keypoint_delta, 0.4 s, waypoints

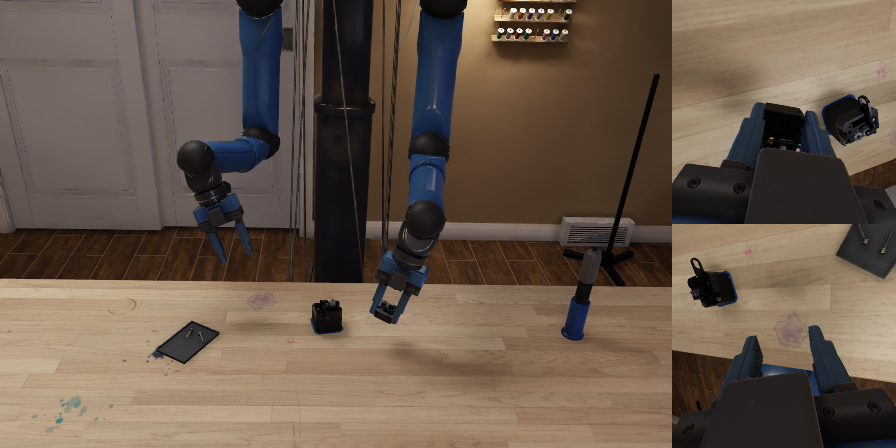R -200 728 1189, 37 90 -22, -93 35 -14, 50. L 125 789 1068, -29 95 -7, -91 -25 32, 39. Base. Camera 877, 1 48 88, 100 -3 0

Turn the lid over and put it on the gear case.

R500521489569430532577480487 L500489523430435488397469520
